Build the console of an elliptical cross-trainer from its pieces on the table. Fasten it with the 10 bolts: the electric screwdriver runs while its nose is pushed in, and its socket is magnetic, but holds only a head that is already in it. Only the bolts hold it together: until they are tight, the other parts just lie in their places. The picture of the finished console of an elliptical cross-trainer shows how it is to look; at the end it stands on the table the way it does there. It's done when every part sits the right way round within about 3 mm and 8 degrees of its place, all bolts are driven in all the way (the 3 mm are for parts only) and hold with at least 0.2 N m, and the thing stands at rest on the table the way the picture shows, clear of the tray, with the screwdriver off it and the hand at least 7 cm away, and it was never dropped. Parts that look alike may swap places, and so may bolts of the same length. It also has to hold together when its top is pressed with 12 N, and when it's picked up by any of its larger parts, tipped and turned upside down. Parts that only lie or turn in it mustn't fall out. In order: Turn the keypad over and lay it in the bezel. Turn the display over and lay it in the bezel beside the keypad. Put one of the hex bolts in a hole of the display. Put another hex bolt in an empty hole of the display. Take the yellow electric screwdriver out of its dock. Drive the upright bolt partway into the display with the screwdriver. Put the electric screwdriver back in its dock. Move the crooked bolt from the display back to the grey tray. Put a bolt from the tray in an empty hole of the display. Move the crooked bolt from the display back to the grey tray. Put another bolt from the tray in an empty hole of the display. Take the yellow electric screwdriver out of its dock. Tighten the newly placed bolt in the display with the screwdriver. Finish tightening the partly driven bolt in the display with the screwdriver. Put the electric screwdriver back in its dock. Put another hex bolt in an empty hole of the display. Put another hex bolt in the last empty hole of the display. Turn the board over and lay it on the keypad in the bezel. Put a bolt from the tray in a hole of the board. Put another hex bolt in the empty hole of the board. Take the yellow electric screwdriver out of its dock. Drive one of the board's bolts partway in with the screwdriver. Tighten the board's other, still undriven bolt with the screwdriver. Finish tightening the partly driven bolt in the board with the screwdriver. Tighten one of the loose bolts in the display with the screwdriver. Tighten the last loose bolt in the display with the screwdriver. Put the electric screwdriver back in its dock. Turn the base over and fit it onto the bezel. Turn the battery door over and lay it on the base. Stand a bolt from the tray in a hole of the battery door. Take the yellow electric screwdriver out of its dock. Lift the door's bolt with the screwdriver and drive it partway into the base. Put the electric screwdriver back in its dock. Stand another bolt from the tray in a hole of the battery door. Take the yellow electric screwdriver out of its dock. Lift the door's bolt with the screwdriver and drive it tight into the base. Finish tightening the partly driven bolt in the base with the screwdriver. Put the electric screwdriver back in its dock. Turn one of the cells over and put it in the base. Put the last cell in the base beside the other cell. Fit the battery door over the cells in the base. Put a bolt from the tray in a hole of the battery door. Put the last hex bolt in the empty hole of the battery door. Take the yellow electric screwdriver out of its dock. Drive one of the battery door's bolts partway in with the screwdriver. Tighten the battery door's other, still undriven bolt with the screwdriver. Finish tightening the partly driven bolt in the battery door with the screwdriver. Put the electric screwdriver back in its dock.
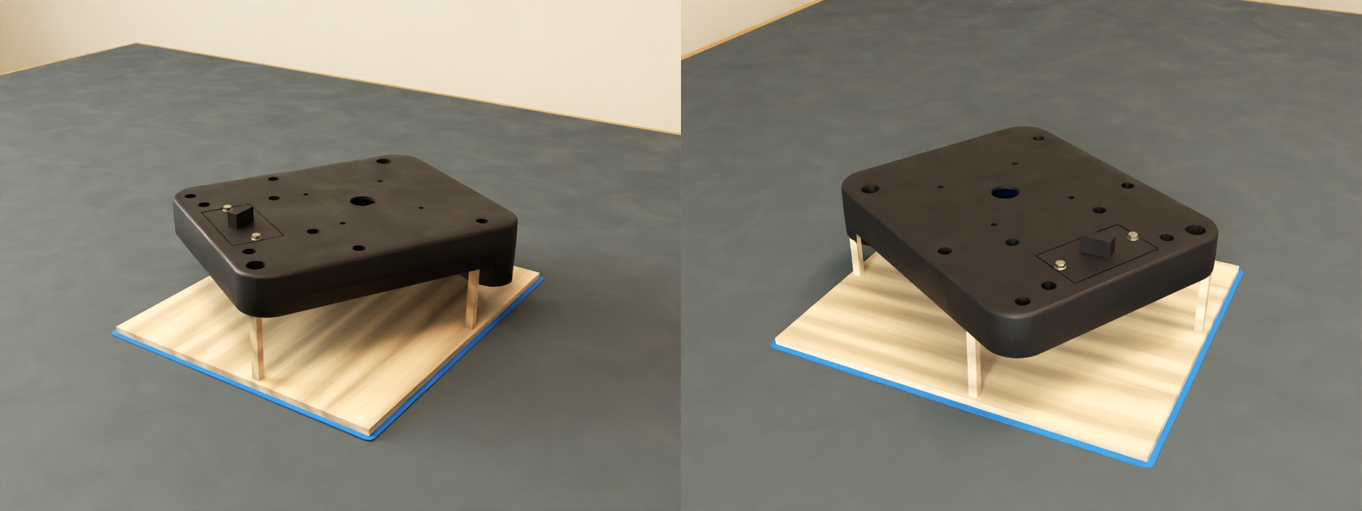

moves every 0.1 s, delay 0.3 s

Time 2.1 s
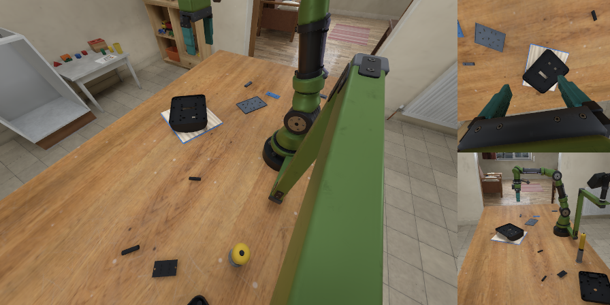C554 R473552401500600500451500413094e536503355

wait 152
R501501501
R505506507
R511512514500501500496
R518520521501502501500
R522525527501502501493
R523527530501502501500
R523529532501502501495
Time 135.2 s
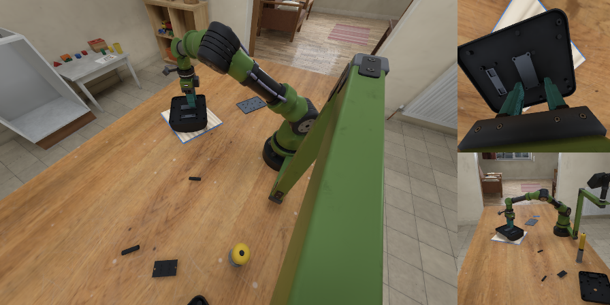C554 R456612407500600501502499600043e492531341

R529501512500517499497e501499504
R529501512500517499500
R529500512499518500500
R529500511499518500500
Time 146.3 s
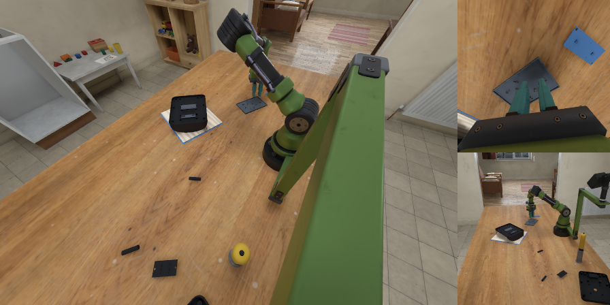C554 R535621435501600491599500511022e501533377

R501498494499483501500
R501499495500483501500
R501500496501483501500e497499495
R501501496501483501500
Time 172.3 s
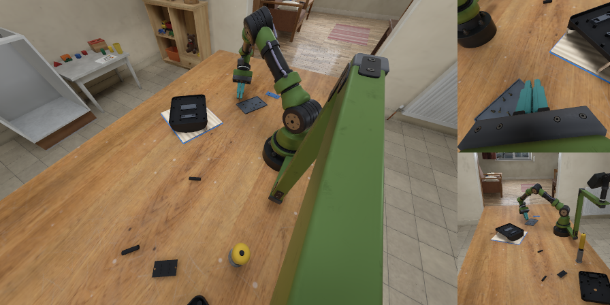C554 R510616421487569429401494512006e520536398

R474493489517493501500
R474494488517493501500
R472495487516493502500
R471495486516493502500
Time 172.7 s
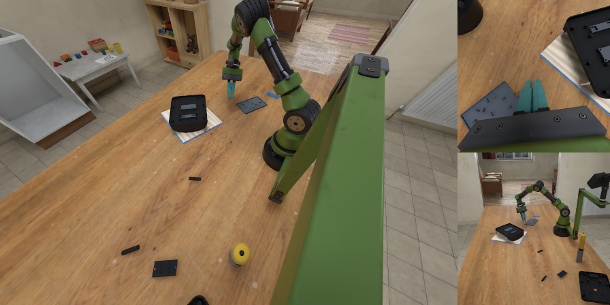C554 R498613416492584447401490499006e513526382

R471495487516494501500
R472495487516494501500
R473496488517493502500
R473498489517493502500
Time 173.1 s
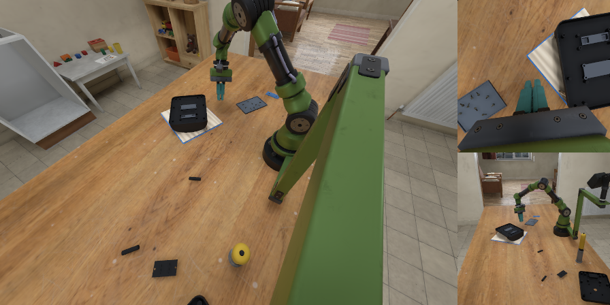C554 R485610410494595469402489486006e511518366

R472499489516493501500
R471499489516493501500
R471500489517493502500
R473502490516494502500e493505471
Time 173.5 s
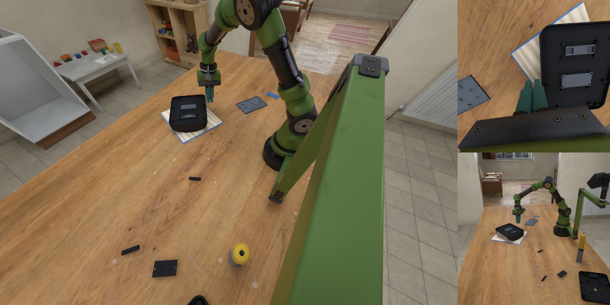C554 R473609405494600494404492473006e511514352

R478506493512495501500
R485510495509497500500
R492510497505498501500
R497508498
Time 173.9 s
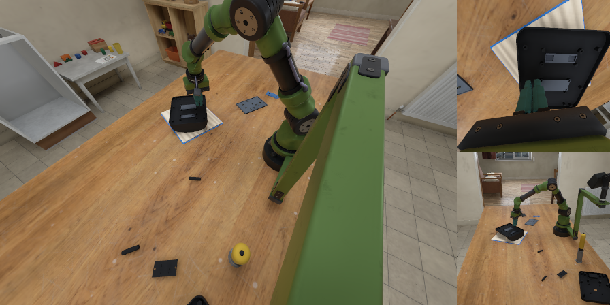C554 R461610400491598517407498463006e510514340

R499506499500500500500
R500504500
hold
hold
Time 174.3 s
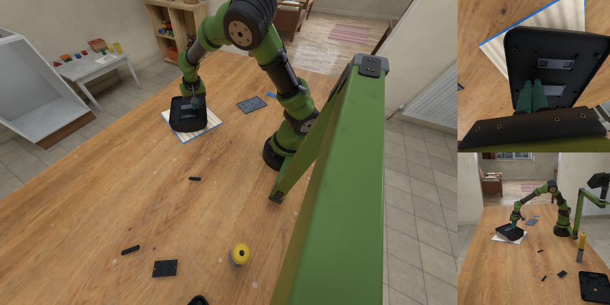C554 R458614399490597523408500460006e507517336

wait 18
R501500500500500501500
R501501500
R500502500
R500502500
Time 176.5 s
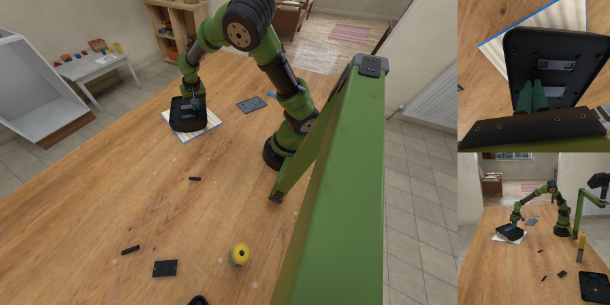C554 R458614399491597523408500461006e506517336

R500502500
hold
R500501500
hold
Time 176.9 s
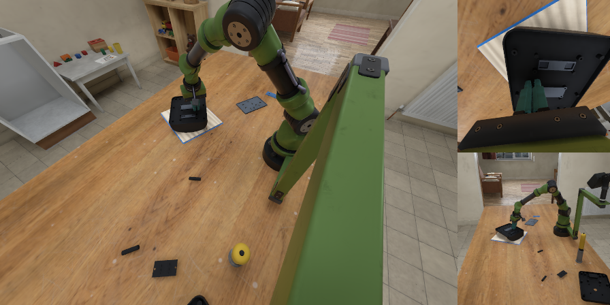C554 R458615399490597523408499461006e506517336

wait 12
R500501500
hold
R500502499
hold
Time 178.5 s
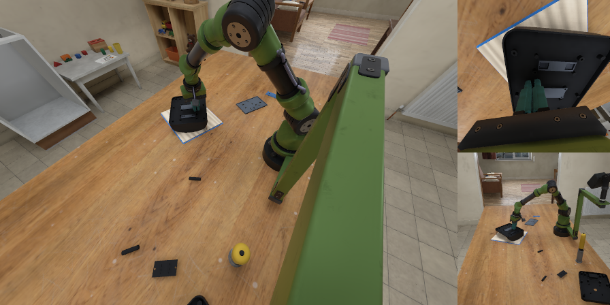C554 R458615399490597523408499461006e506517336

R499501500
hold
hold
R500500500
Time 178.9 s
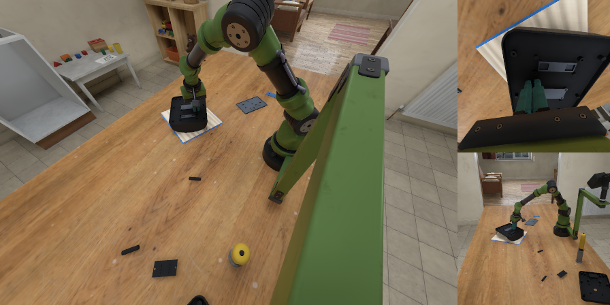C554 R458616399490597523408499461006e506518336

R501501500
hold
hold
R500501500
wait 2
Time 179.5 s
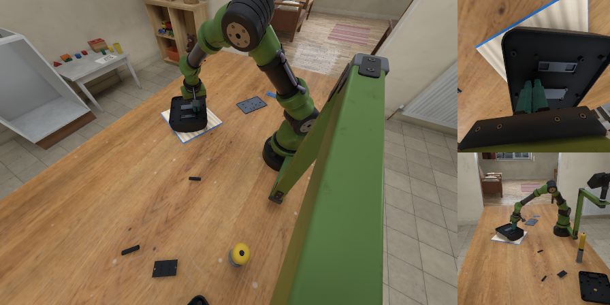C554 R458616399490597523408499461006e506518336

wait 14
R500500500
R500499500
R500498500
hold
hold
R500501500
R500502500
R500502499
hold
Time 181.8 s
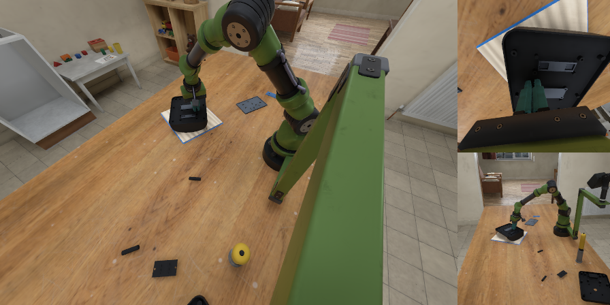C554 R458616399490597523408499461006e506517336

R501500499
R501501500
hold
hold
R500501500
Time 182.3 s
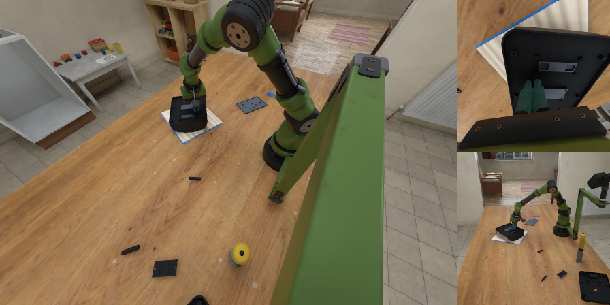C554 R458616399489597523408499461006e506518336

hold
hold
R501501500
R500501500
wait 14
R500501500500500500514
R500501500500500500508
hold
hold
hold
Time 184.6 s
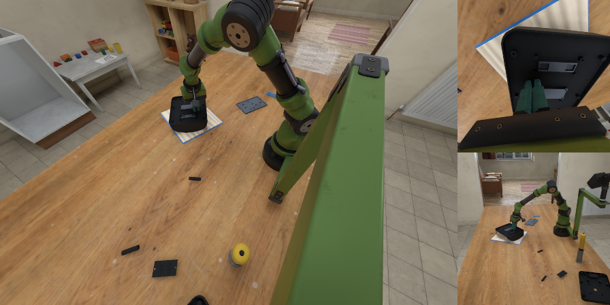C554 R458616399489597523408499461006e506518336

hold
hold
hold
R500497500500500500504
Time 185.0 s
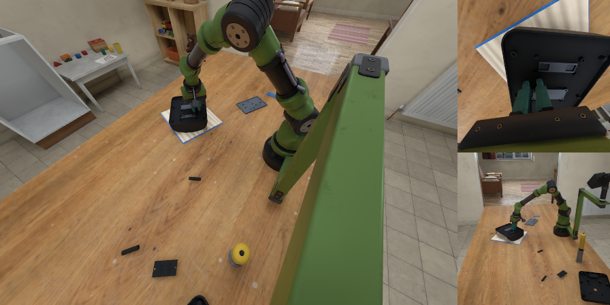C554 R458616399490597523408499461014e505518336

R500493500
R500491500500500500509
R500492500
R500494500500500500510
R500496501
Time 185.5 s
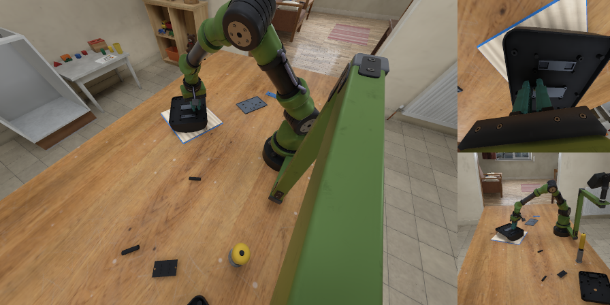C554 R458614399490597523408499461014e506517336

R500497501
hold
hold
hold
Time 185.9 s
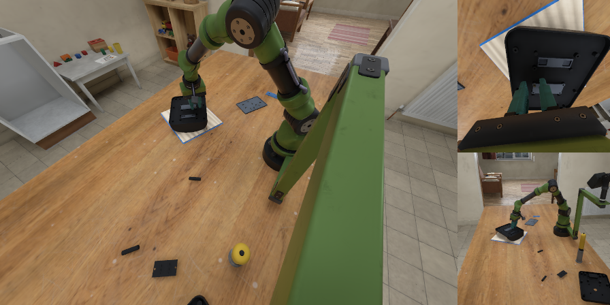C554 R458612399490597523408499461025e508516336

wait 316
R502499500499500499500
R506496502497500499500
R512494504494500498500
R520495505490499495500
R528497506487499493500
